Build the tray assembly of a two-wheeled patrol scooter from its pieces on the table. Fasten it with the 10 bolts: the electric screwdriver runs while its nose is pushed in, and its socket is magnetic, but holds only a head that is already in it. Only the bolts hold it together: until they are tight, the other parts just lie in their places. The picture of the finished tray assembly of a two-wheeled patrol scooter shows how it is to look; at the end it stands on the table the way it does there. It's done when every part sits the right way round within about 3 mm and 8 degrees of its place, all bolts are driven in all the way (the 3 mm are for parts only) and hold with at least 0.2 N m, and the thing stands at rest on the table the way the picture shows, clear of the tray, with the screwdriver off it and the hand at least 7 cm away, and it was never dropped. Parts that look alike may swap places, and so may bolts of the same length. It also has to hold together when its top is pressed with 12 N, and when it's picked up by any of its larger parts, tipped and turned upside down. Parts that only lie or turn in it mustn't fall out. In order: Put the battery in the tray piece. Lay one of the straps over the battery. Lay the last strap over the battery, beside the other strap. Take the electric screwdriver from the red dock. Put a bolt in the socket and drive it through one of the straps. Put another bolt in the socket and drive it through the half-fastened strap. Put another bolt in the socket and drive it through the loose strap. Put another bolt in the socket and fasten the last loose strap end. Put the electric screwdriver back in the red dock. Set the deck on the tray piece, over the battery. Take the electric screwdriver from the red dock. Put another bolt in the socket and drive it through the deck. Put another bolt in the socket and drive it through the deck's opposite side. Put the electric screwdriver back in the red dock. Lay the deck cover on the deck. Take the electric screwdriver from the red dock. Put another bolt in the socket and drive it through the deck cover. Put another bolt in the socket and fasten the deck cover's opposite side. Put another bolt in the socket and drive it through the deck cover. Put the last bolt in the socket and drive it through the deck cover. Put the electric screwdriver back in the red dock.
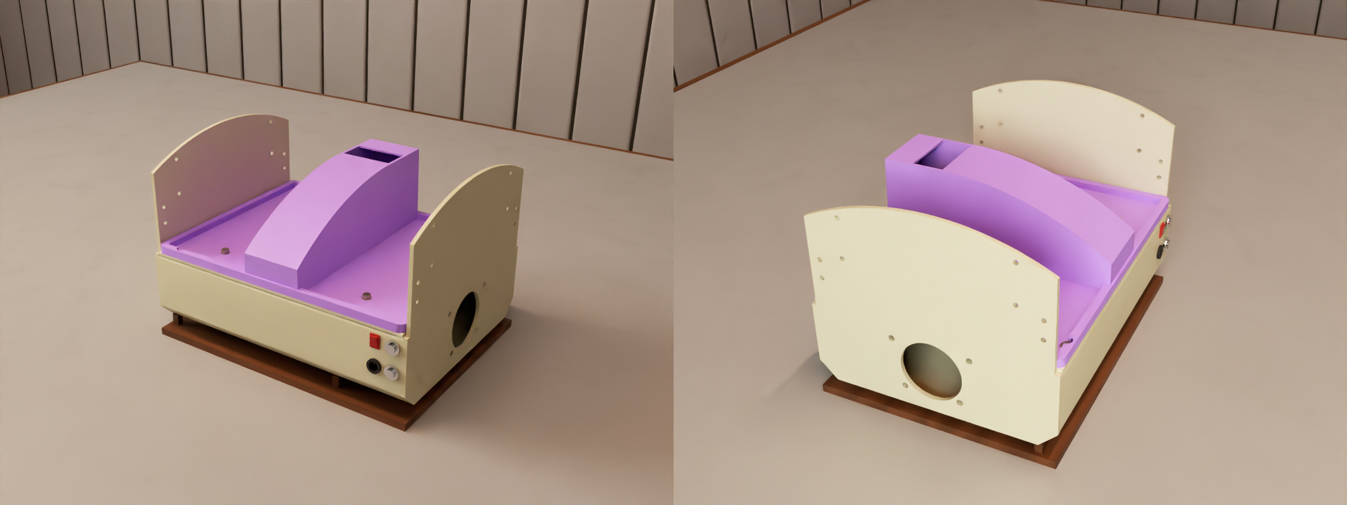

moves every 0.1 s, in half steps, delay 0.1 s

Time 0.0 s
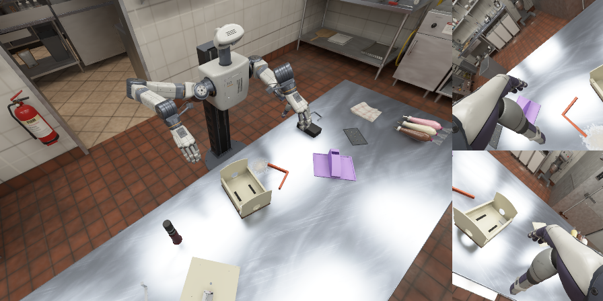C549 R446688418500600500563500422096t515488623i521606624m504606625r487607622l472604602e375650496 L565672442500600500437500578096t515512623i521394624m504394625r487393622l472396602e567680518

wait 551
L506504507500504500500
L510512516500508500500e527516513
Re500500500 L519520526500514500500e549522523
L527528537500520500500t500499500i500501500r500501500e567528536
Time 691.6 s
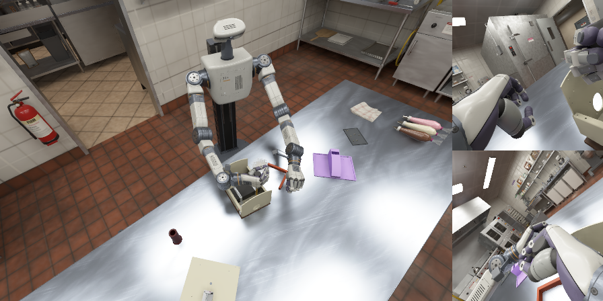C549 R535718410578497563562492422000t518531622i523543623m505541622r490539573l478538572e451718473 L558736386476574438499564577003t517466607i518440608m506457574r490460566l479461559e571720516

R503514504
R503512504
hold
hold
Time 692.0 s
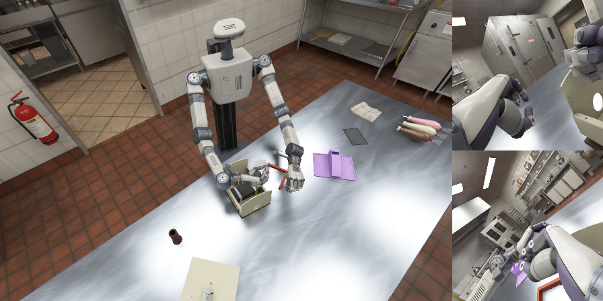C549 R535718410578497563562493422000t518531622i523543623m505541622r490539573l478538572e451719473 L558736386476574438499564577003t517466607i518440608m506457574r490460566l479461559e571720516

hold
R503516504
hold
R503518504
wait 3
Rt501504500
hold
hold
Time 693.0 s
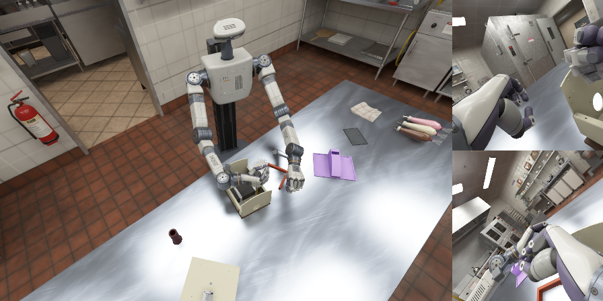C549 R535718410578497563562492422000t518531622i523543623m505541622r490539573l478538572e451719473 L558736386476574438499564577003t517466607i518440608m506457574r490460566l479461559e571720516

hold
hold
hold
hold
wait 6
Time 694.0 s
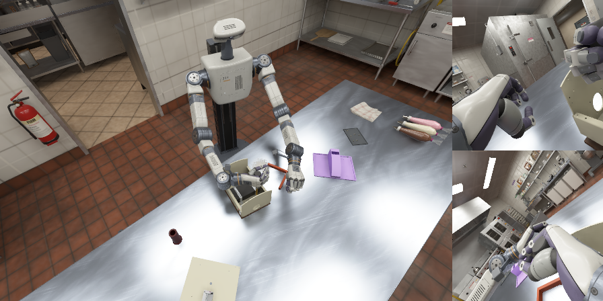C549 R535718410578497563562492422000t518531623i523543623m505541622r490539573l478538572e451719473 L558736386476574438499564577003t517466607i518440608m506457574r490460566l479461559e571720516

hold
hold
hold
hold
Rt502505499
hold
hold
hold
R505518504t501504499
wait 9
R503516504
R503514504t500504499
hold
R503516504
hold
R503518504
R505518504
R505520504504500502500e496504503
hold
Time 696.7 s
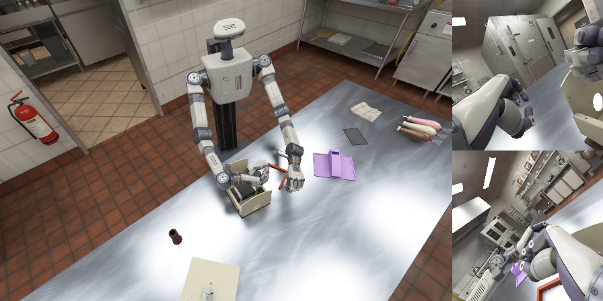C549 R535718410578497563562492422000t518531622i523543623m505541622r490539573l478538572e451719473 L558736386476574438499564577003t517466607i518440608m506457574r490460566l479461559e571720516

hold
hold
hold
hold
hold
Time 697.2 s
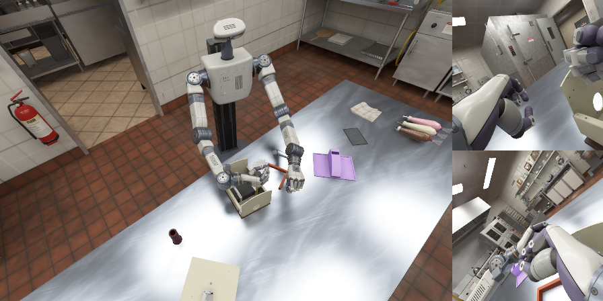C549 R535718410578497562562492422000t518531622i523543623m505541622r490539573l478538572e450719473 L558736386476574438499564577003t517466607i518440608m506457574r490460566l479461559e571720516

hold
hold
hold
Rt501504499
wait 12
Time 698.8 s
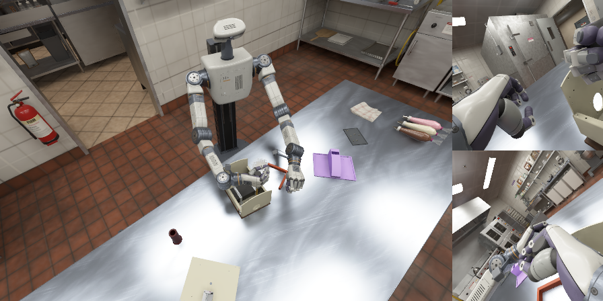C549 R535718410578497562562492422000t518531622i523543623m505541622r490539573l478538572e450719473 L558736386476574438499564577003t517466607i518440608m506457574r490460566l479461559e571720516

hold
hold
hold
hold
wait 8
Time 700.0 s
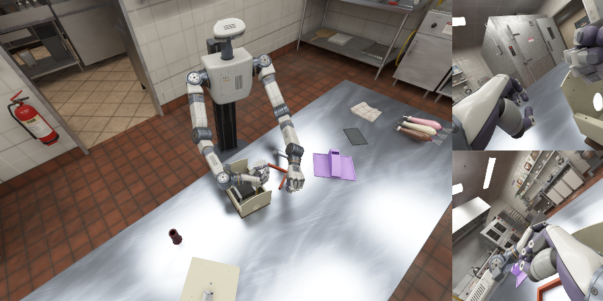C549 R535718410578497562562492422000t518531622i523543623m505541622r490539573l478538572e450719473 L558736386476574438499564577003t517466607i518440608m506457574r490460566l479461559e571720516

hold
hold
hold
hold
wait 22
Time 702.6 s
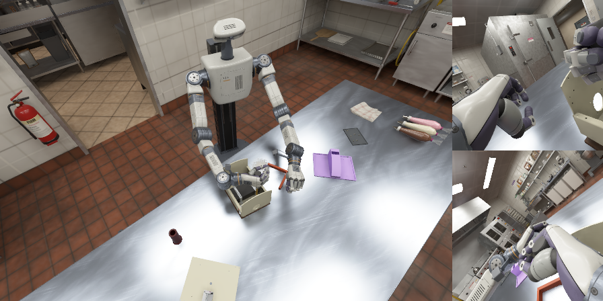C549 R535718410578497562562492422000t518531622i523543623m505541622r490539573l478538572e450719473 L558736386476574438499564577003t517466607i518440608m506457574r490460566l479461559e571720516

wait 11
R503518504t501504500
hold
hold
hold
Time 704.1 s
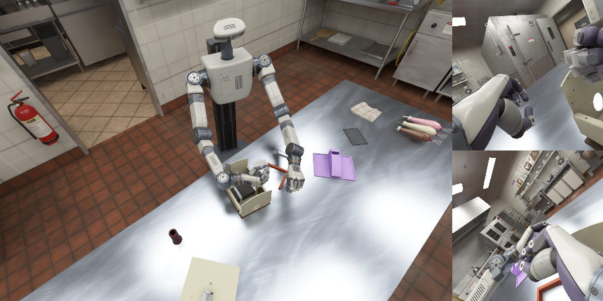C549 R535718410578497562562492422000t518531623i523543623m505541622r490539573l478538572e450719473 L558736386476574438499564577003t517466607i518440608m506457574r490460566l479461559e571720516

hold
hold
hold
hold
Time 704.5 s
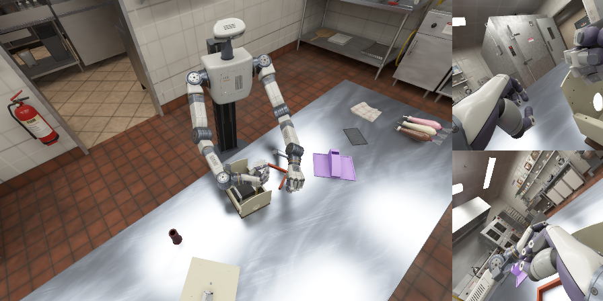C549 R535718410578497563562492422000t518531623i523543623m505541622r490539573l478538572e450719473 L558736386476574438499564577003t517466607i518440608m506457574r490460566l479461559e571720516

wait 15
Rt501505499
hold
hold
R502512505502500501500
R502506510
R501500507502500501500
R502494505
